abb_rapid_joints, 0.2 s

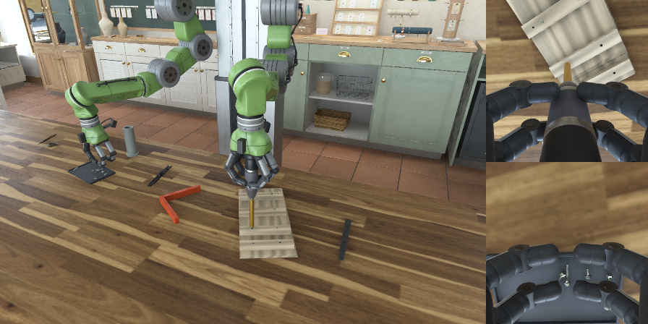R joints 21 -27 78 41 40 -120 -58, 418 -332 26, -8 2 -100, 20 98 0, 11, tips 18 -14 131, 18 13 130, -18 13 131, -18 -13 130. L joints 13 -3 76 34 52 -138 -55, 534 302 155, 0 1 -100, 8 100 1, 11, tips 19 14 129, 18 -13 129, -18 -8 129, -18 10 129. Torso joints 701. Base. Camera 1195 603 589, -80 -39 -46, -43 90 -1
T_ROB_R: MoveAbsJ [21.1,-26.6,77.9,41.3,40.3,-120.3,-58.3], vmax, fine, tool0;
T_ROB_R: g_MoveTo 10.7;
T_ROB_R: Set_thumb [18.4,-13.6,131.0];
T_ROB_R: Set_index [18.4,13.2,130.4];
T_ROB_R: Set_middle [-18.4,12.8,130.7];
T_ROB_R: Set_ring [-18.4,-13.0,130.3];
T_ROB_L: MoveAbsJ [12.8,-2.6,76.1,34.5,52.1,-138.1,-55.1], vmax, fine, tool0;
T_ROB_L: g_MoveTo 11.2;
T_ROB_L: Set_thumb [18.9,14.2,129.2];
T_ROB_L: Set_index [18.4,-13.0,128.9];
T_ROB_L: Set_middle [-18.4,-8.4,128.5];
T_ROB_L: Set_ring [-18.4,10.4,129.3];
Set_torso [701.0];
Set_base [0.0,0.0,0.0];

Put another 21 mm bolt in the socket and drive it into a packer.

T_ROB_R: MoveAbsJ [21.0,-26.1,76.4,42.2,40.3,-120.3,-58.2], vmax, fine, tool0;
T_ROB_R: g_MoveTo 10.5;
T_ROB_R: Set_thumb [18.4,-13.5,131.0];
T_ROB_R: Set_index [18.4,13.3,130.3];
T_ROB_R: Set_middle [-18.4,12.9,130.1];
T_ROB_R: Set_ring [-18.4,-13.0,130.1];
T_ROB_L: MoveAbsJ [12.8,-3.6,78.6,30.6,49.2,-133.7,-58.3], vmax, fine, tool0;
T_ROB_L: g_MoveTo 0.0;
T_ROB_L: Set_thumb [18.4,7.8,126.6];
T_ROB_L: Set_index [18.4,-2.1,124.0];
T_ROB_L: Set_middle [-18.4,-1.5,124.6];
T_ROB_L: Set_ring [-20.4,1.4,124.5];
Set_torso [704.1];
Set_base [0.0,-0.1,0.0];
